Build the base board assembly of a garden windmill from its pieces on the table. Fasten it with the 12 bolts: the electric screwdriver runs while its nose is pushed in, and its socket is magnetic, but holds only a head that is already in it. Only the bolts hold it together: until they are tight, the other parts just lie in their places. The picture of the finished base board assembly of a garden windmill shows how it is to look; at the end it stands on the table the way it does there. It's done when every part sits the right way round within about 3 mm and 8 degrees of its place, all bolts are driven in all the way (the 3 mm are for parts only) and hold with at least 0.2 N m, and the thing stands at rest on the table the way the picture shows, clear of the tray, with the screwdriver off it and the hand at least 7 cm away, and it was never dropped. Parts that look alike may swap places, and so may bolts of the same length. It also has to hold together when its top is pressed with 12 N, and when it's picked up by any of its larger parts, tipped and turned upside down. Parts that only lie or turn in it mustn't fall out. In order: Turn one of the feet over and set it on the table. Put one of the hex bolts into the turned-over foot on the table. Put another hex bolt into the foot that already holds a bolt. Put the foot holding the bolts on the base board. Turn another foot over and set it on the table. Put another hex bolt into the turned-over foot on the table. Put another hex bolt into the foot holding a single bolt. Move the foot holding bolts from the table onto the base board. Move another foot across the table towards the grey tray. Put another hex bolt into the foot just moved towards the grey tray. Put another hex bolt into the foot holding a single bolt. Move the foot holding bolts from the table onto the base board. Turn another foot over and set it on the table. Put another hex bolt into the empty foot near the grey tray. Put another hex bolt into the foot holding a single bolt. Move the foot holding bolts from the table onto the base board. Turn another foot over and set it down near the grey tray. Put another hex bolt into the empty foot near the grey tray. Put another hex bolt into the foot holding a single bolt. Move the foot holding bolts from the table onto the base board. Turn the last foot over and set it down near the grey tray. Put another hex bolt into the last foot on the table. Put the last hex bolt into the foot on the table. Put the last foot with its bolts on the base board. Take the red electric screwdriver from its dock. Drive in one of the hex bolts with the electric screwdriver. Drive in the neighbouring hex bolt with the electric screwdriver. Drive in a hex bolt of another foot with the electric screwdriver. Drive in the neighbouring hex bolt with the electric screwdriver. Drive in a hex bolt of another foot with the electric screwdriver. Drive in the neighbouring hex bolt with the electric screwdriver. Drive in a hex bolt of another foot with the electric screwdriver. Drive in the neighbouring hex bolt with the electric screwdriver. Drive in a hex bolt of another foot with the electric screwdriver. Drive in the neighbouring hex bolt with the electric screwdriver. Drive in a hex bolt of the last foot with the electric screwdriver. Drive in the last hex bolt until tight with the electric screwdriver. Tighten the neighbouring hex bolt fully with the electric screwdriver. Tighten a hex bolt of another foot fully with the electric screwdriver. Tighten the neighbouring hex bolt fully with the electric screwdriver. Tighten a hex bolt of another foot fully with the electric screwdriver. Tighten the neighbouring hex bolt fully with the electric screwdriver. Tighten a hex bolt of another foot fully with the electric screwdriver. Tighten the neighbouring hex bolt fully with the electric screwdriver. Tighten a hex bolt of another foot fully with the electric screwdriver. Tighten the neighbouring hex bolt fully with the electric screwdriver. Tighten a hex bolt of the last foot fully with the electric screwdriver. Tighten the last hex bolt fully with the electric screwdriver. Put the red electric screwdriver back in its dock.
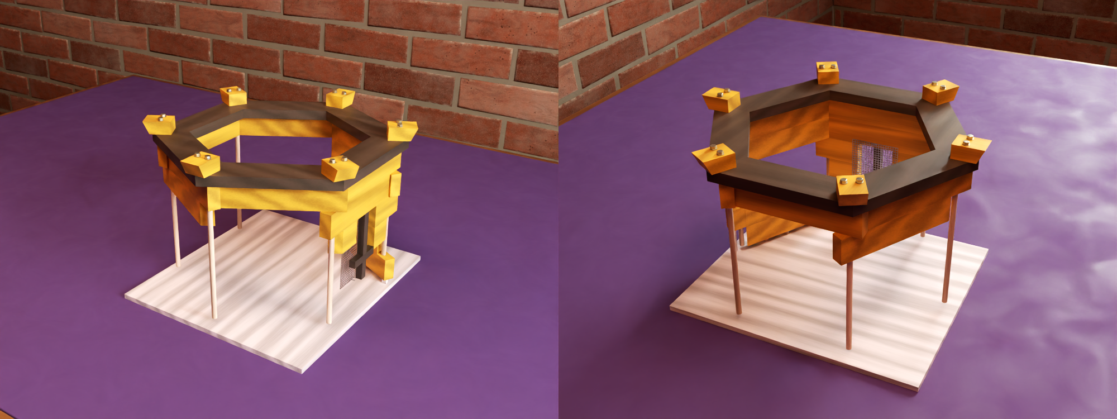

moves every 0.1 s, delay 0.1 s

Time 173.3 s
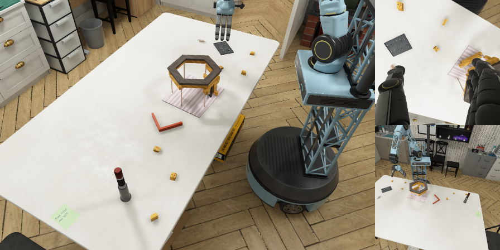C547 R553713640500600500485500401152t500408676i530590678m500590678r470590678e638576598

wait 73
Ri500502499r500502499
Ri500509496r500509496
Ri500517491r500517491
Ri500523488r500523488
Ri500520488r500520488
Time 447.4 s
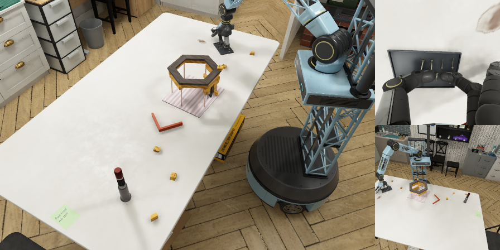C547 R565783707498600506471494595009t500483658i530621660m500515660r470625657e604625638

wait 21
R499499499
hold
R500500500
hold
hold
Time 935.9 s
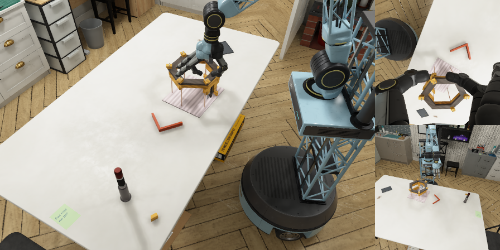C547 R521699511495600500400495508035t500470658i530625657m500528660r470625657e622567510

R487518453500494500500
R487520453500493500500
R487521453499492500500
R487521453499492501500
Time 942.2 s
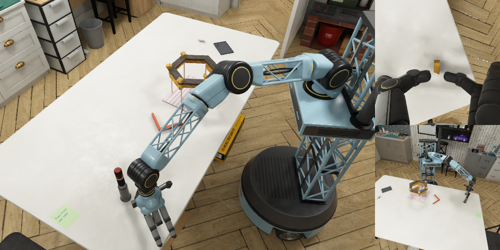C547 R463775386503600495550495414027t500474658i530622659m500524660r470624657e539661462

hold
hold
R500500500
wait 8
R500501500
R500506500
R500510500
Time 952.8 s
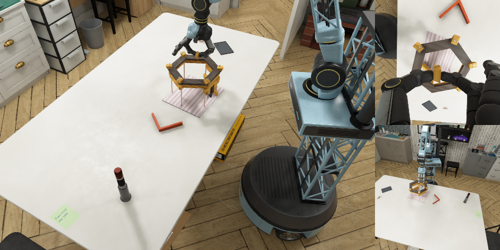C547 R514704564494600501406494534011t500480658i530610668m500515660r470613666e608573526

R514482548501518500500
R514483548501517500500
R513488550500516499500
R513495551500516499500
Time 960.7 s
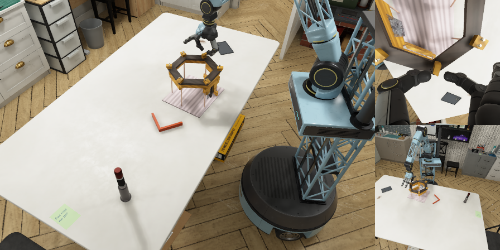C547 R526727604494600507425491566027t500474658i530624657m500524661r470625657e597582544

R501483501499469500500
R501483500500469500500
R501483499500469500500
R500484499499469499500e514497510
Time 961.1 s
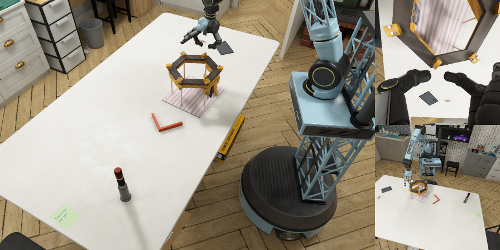C547 R526719605492600503404491526027t500474658i530624657m500524661r470625657e605579547

R501485500499469499500
R500485501500469499500
R500485499500469500500
R500486499499470500500
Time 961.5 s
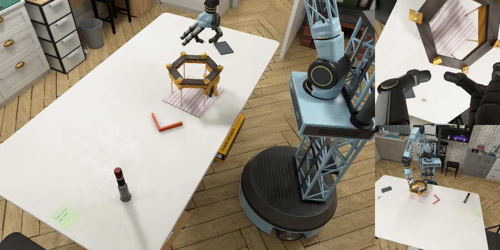C547 R526712604492600499402492480027t500474658i530624657m500524661r470625657e610578550

R500486501499470499500
R499487501500469499500
R500492500500469500500
R501498500500469500500
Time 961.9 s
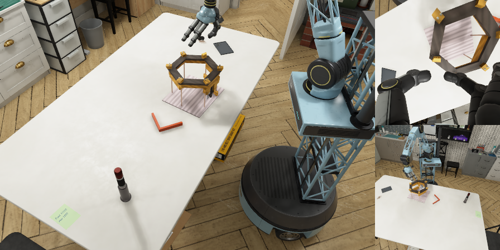C547 R526707604494600496421493439027t500474658i530624657m500524661r470625657e614578552

R500507501500470500500
R499513500500469499500
R500516500500469499500
R500515500500469500500
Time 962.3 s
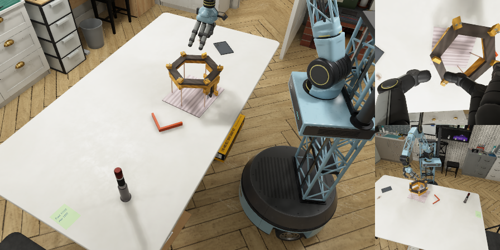C547 R526708604497600494456493411027t500474658i530625657m500524661r470625657e614580557

R500516500501470500500
R499517500501470500500
R499518499500469500500
R500519500500469500500
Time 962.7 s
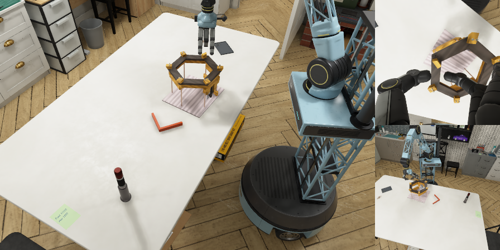C547 R526715604500600494500494400027t500474658i530625657m500524661r470625657e613583563

R501520500500470500500
R500520499501472500500
R500518499501477501500
R500514499500484501500
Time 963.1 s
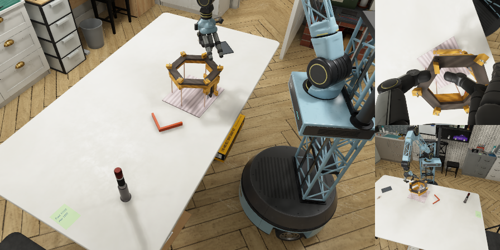C547 R526724604503600495543494410027t500474658i530625657m500524661r470625657e612588570

R501507499500492500500
hold
hold
R500500500
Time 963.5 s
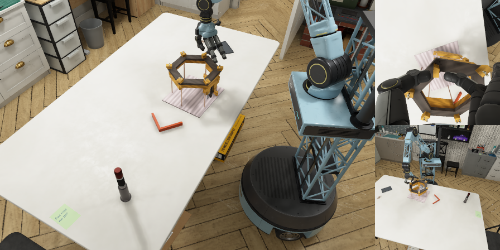C547 R526727604503600496556495418027t500474658i530625657m500524661r470625657e611589572

hold
hold
hold
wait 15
R500502500
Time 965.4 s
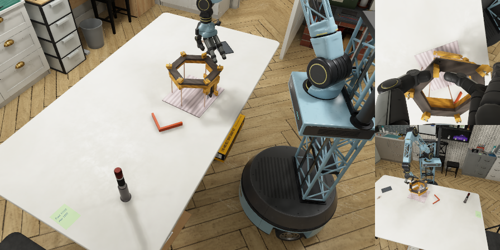C547 R526727604503600496556495417027t500474658i530625657m500524661r470625657e611589572

R500507500
R500511500
R500511500
R500509500
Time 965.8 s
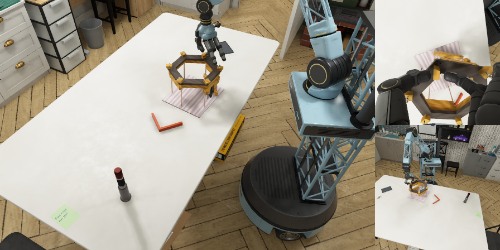C547 R526731604503600496556495417027t500474658i530625657m500524661r470625657e610591574

R500507500
R500506500
R501505500
R501504500
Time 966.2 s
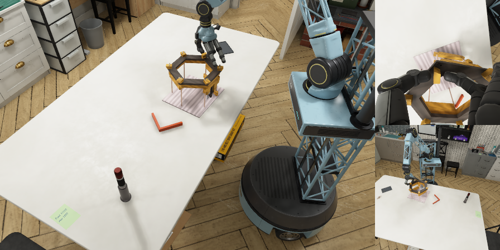C547 R526734604503600496556495417027t500474658i530625657m500524661r470625657e609592575

R500503500
hold
hold
hold
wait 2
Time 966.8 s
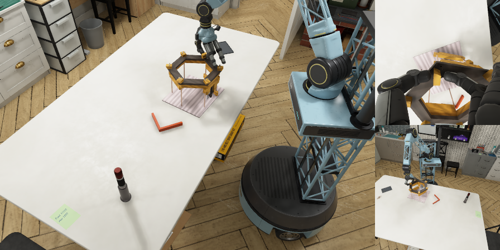C547 R526735604503600496556495417027t500474658i530625657m500524661r470625657e608592575

Rt500502500m500498500
Rt500506500m500494500
hold
Rm500494500
Rt500503500m500494500
Rt500503500m500494500
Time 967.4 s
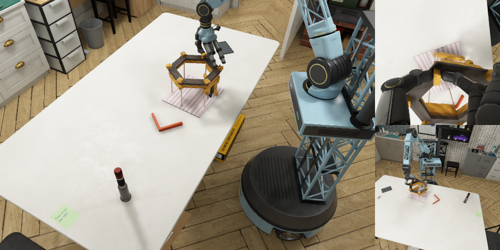C547 R526735604503600496556495417014t500479658i530625657m500517661r470625657e608592575

Rt500503499m500494499
Rt500501499m500500499
Rt500501499i500498502m500496498r500498502
Rt500501499i500494505r500493506
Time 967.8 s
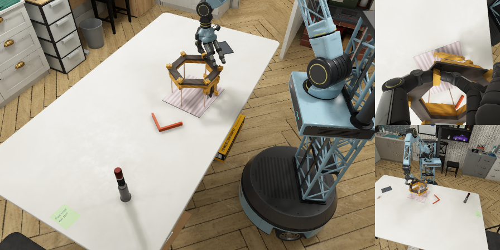C547 R526735604503600496556495417010t500481658i530624657m500514660r470625657e608592575

Ri500493506
Ri500492506m500497499r500493506
Rt500502499i500492506r500494505
Ri500493505r500495504
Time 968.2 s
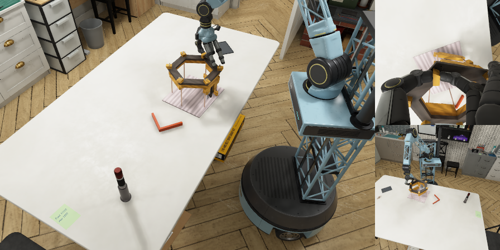C547 R526734604503600496556495417008t500481658i530617663m500512660r470618663e608592575

Rr500498501
Rm500497499
Rr500499500
Rr500497502
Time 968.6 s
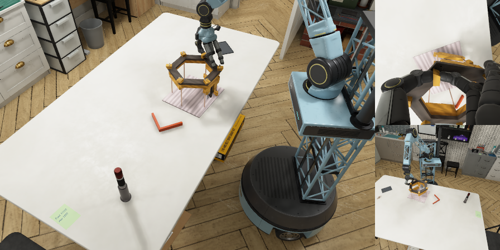C547 R526735604503600496556495417008t500481657i530611667m500512660r470614666e608592575

hold
hold
hold
hold
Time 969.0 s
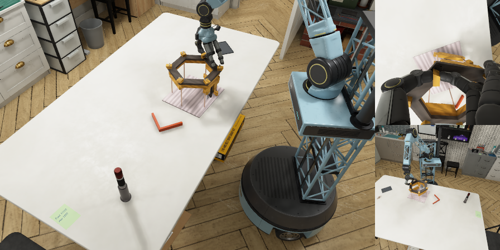C547 R526735604503600496556495417008t500481657i530611667m500512660r470611668e608592575

hold
R501498500500501500500
R501493500501502500500
R501486500501505498500
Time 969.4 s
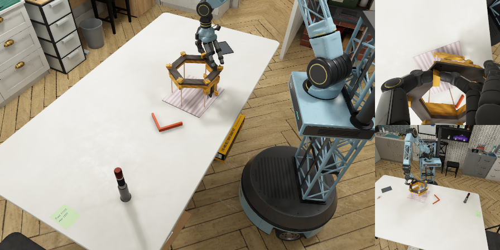C547 R527734604503600496555495417008t500481658i530611667m500512660r470611668e609592575

R499481499503511494500
R497478499505518491500
R496477499506524488500
R497477499505527486500
